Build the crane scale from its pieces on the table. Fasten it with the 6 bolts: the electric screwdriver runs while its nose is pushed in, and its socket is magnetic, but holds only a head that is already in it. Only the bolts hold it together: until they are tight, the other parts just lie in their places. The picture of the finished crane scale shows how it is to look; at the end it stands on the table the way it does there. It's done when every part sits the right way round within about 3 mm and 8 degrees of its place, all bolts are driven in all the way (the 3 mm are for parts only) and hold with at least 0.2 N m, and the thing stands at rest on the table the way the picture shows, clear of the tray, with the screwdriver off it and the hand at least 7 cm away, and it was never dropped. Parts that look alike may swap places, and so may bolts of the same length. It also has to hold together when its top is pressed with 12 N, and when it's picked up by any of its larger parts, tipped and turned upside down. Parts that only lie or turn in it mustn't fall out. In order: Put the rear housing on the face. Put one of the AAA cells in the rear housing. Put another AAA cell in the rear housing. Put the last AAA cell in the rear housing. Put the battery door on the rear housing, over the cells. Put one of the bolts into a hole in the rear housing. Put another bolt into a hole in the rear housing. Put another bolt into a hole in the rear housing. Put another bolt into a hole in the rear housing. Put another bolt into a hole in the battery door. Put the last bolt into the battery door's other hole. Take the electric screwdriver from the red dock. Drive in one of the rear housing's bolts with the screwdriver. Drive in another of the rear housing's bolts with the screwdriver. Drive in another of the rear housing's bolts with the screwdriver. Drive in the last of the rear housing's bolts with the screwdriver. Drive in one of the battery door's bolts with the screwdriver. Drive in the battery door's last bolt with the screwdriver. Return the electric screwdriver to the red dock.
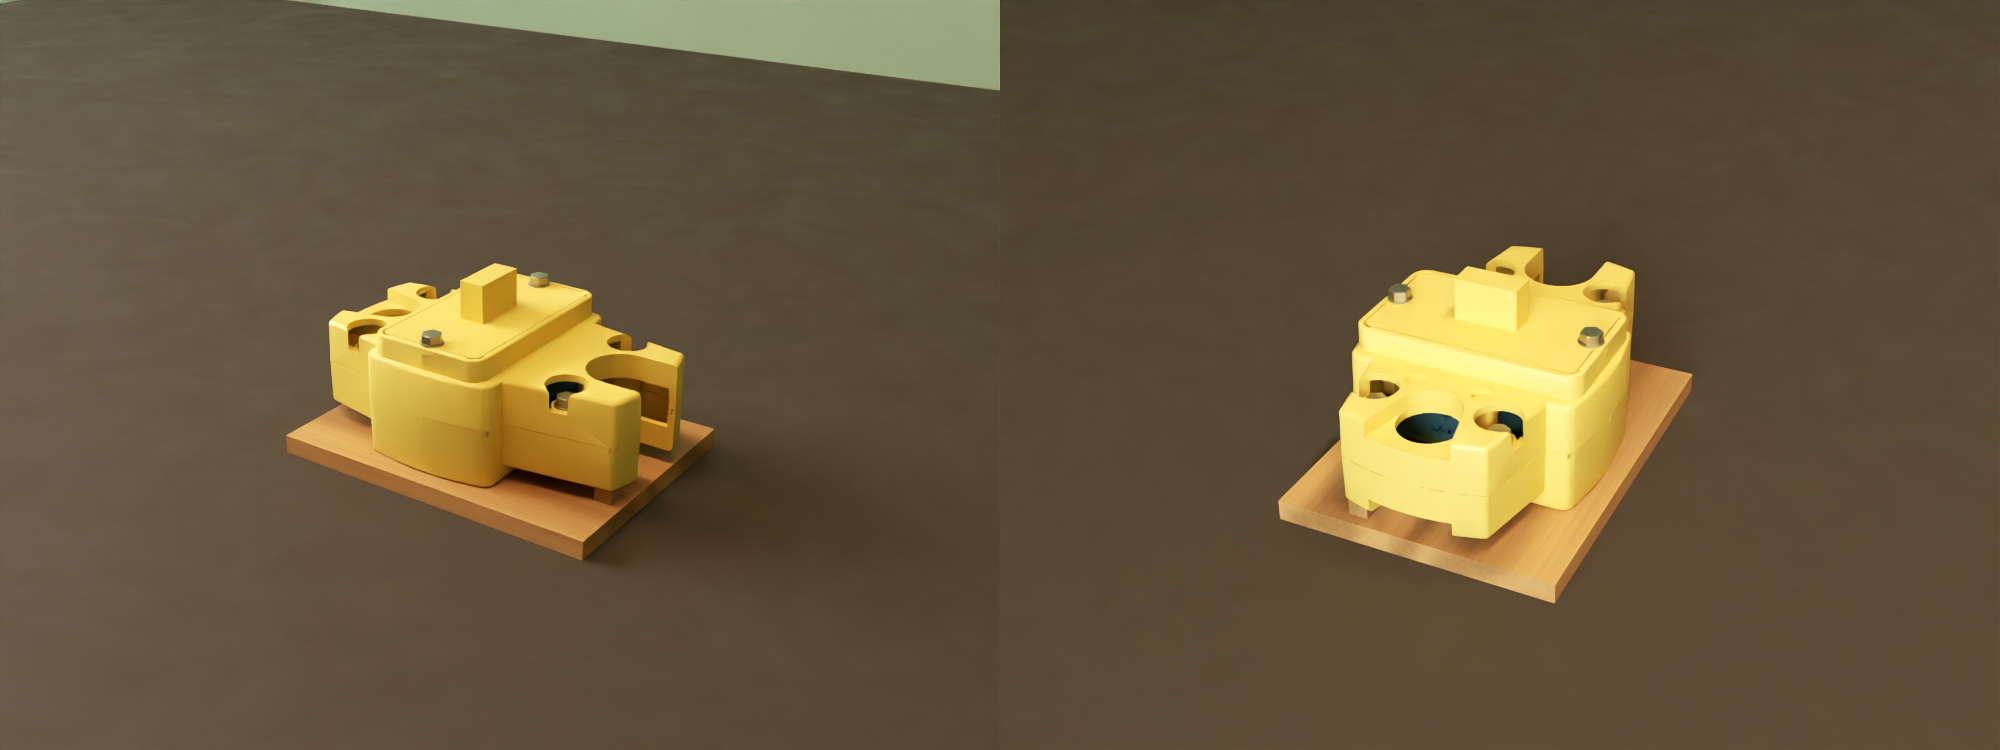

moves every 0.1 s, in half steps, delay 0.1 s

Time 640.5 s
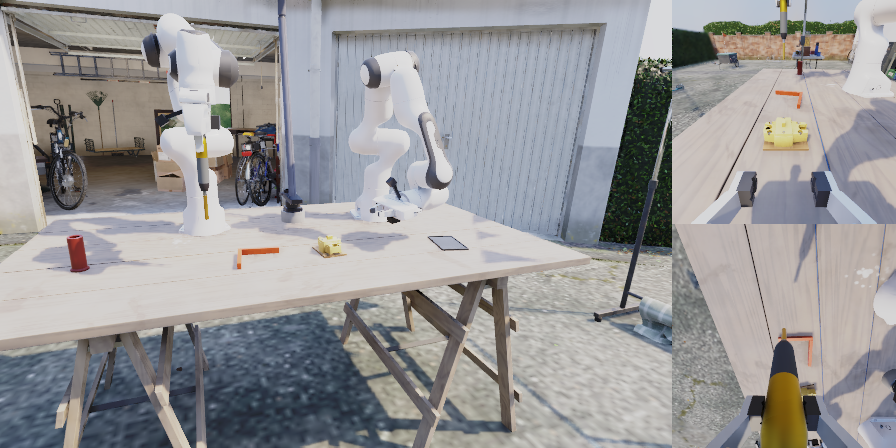C516 R400527514500600500482499598031e353451622 L532583573410517459459500591045e544462621

R388498476
R386502480
R385504483
R383504487
R384504490
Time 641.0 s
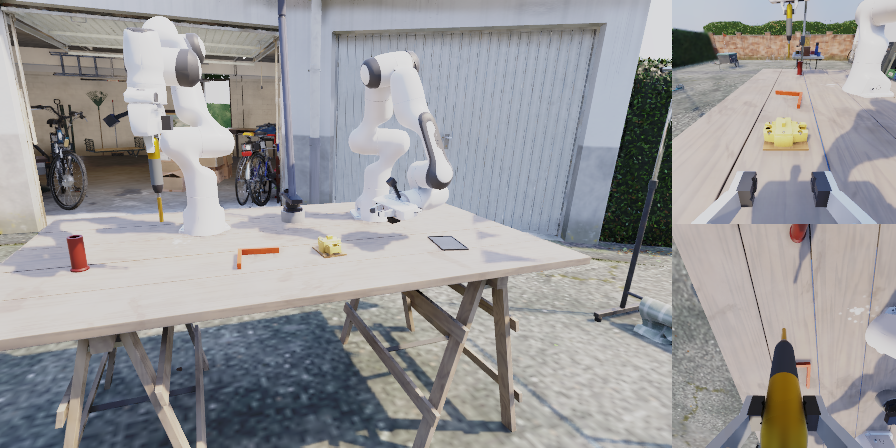C516 R371528509500600500482499598031e350453625 L532582573410517459459500591045e544462621

R385502492
R385502497
R384500500
R383502502
R385504503
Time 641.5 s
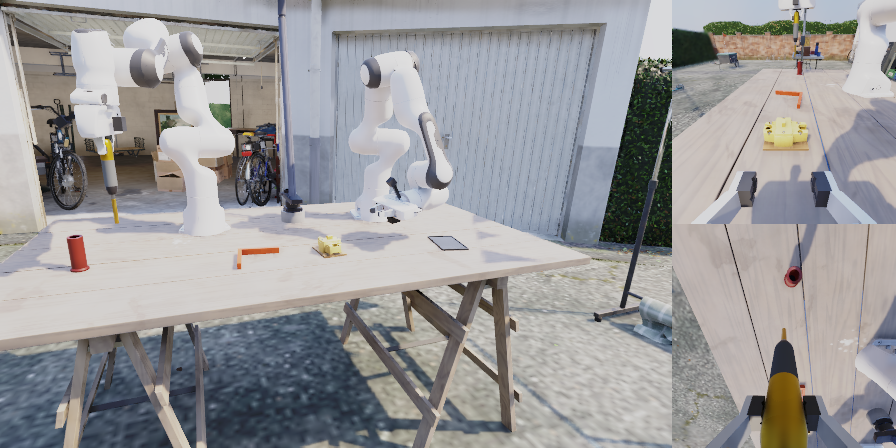C516 R340529508500600500482500598031e349453625 L532582573410517459459500591045e544462621

R392510502
R401514501
R426522500
R457528498
R484524497
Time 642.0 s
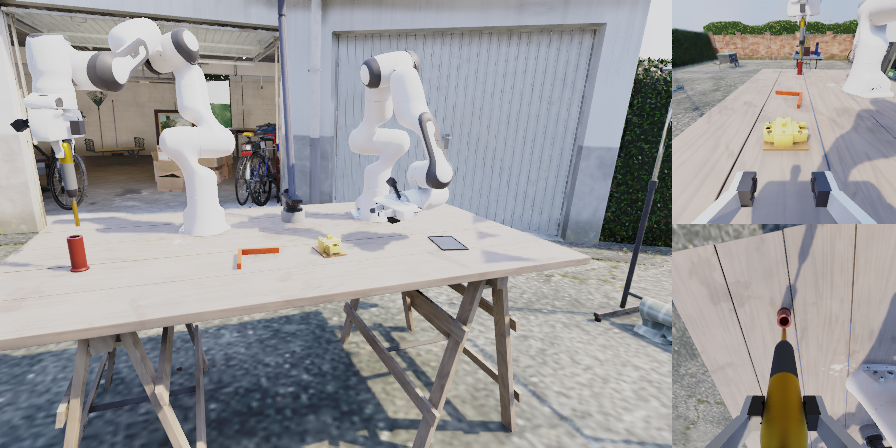C516 R316534509500600500482500598031e349452620 L532582573410517459459500591045e544462621

hold
hold
R501498498
hold
hold
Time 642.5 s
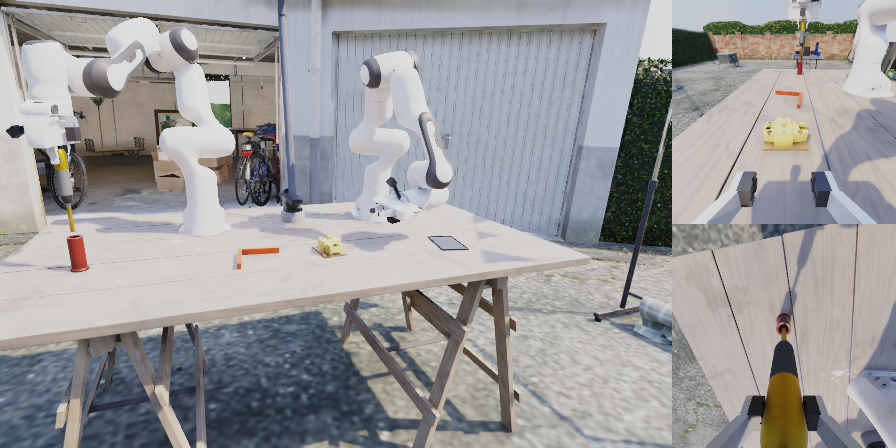C516 R315536509499600500483500598031e350452619 L532582572410517459459500591045e544462621

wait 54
R500508500
R502528501
R504546502
R503556499
R501560498e502496466
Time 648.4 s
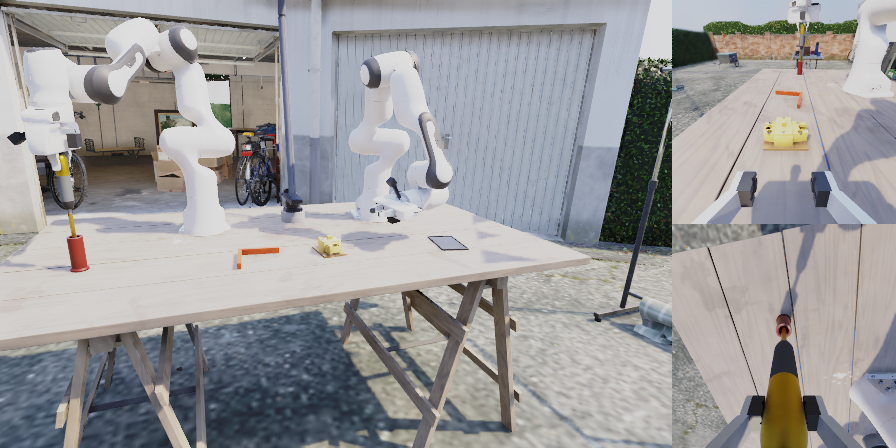C516 R315543509499600500483500598031e350451615 L532582573410517459459500591045e544462621

R503562499
R500556500
R499552502
R499542502
R500530500
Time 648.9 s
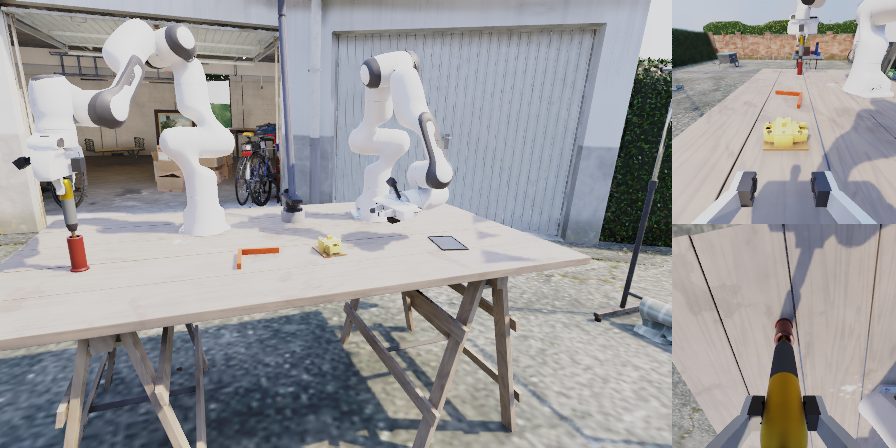C516 R315559509499600500483500598031e353450605 L532582572410517459459500591045e544462621

R501518498
R500512500
R502508501
hold
R500500500500500500500
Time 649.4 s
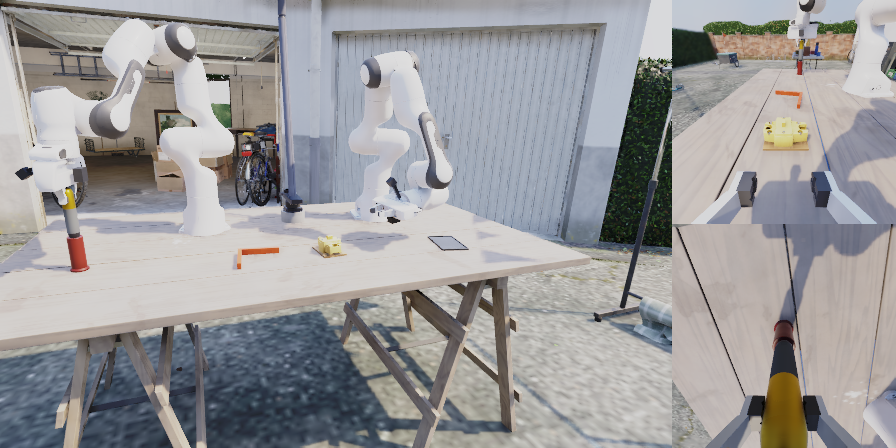C516 R315563509499600501483499598031e355450602 L532582573410517459459500591045e544462621

hold
hold
R500500500500500500529
R500502500
hold
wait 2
